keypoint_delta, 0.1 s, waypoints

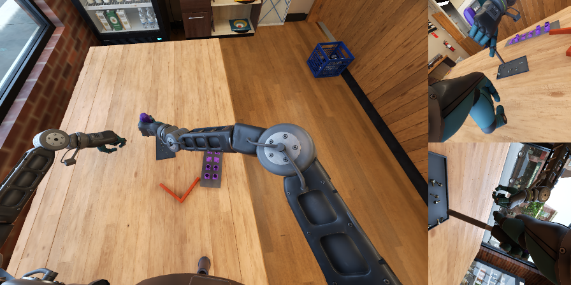R -280 539 365, -30 29 91, -95 -1 -31, 0, tips 65 96 79, 21 29 73, 5 27 64, -11 31 65. L -444 633 258, 0 100 0, -79 0 -61, 3, tips 18 -34 107, 18 -60 108, 6 -43 74, -10 -40 66. Base. Head 7 66. Camera 704, 0 91 41, 100 0 0

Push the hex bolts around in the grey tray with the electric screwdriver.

R483498527552499507550498516t499500500i500501495m500503496r500503495 L500500501496501497503501502t500500500i500501500m500500500r500500500 B500500500 E497500
